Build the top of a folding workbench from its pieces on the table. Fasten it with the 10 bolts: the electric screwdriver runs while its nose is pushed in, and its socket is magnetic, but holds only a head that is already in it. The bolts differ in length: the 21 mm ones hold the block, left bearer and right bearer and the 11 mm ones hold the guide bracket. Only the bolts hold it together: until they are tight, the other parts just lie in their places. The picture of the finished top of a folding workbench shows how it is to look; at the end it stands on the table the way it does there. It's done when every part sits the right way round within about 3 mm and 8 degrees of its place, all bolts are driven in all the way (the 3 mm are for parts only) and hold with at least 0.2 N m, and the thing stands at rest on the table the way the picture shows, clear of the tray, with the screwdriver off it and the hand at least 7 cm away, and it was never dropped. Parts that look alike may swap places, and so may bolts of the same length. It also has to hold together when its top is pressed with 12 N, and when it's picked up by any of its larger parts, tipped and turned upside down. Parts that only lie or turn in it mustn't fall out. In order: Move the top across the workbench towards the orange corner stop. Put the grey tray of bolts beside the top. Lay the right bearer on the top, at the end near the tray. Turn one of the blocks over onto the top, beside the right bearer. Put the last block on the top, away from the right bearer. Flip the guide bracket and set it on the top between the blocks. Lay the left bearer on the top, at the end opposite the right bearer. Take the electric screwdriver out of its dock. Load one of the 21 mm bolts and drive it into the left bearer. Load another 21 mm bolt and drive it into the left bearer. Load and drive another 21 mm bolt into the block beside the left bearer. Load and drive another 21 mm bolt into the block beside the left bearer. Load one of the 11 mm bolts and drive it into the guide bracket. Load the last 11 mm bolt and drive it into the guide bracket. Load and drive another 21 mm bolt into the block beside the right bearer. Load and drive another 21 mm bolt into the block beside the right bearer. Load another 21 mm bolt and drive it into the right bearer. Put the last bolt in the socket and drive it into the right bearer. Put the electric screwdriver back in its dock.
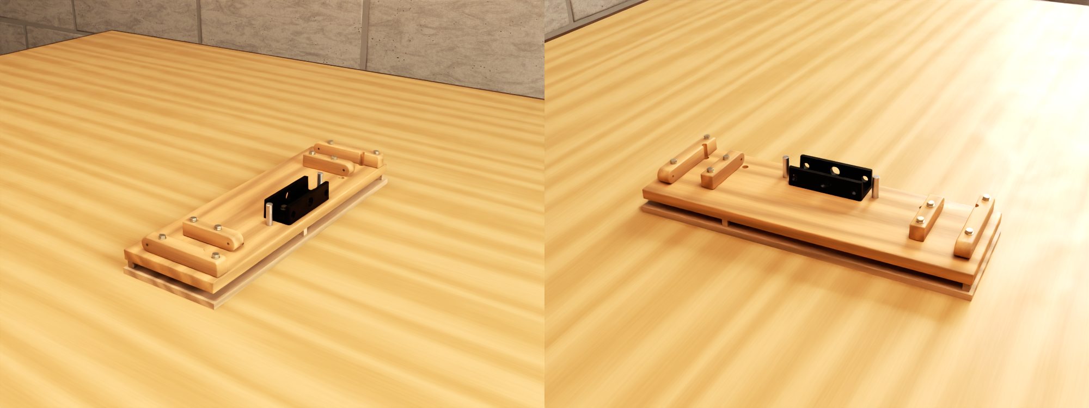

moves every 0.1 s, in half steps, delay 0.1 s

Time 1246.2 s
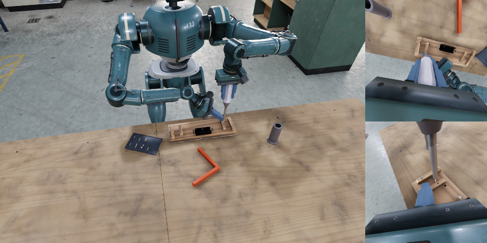C545 R548690446579558481477499403000e431650443 L547652439500600501401500483029e608614482

hold
hold
hold
hold
hold
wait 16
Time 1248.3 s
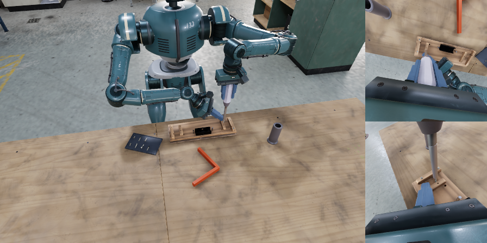C545 R548690446579558481477499403000e431650443 L547652439500600501401500483029e608614482

hold
hold
hold
hold
hold
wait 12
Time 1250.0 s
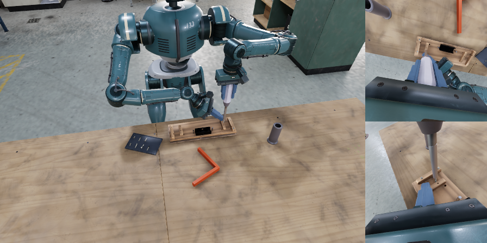C545 R548690446579558481477499403000e431650443 L547652439500600501401500483029e608614482

hold
hold
hold
hold
hold
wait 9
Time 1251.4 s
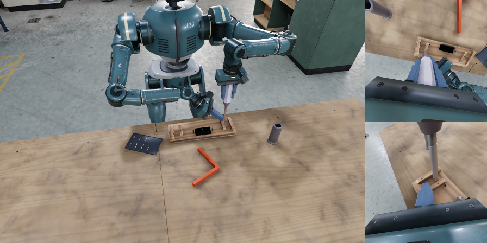C545 R548690446579558481477499403000e431650443 L547652439500600501401500483029e608614482

hold
hold
hold
hold
hold
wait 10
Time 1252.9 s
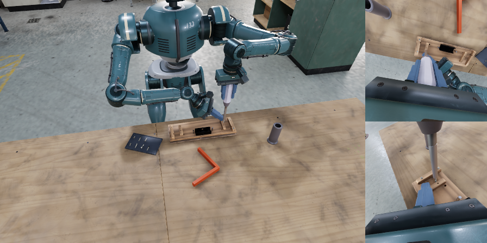C545 R548690446579558481477499403000e431650443 L547652439500600501401500483029e608614482

hold
hold
hold
hold
hold
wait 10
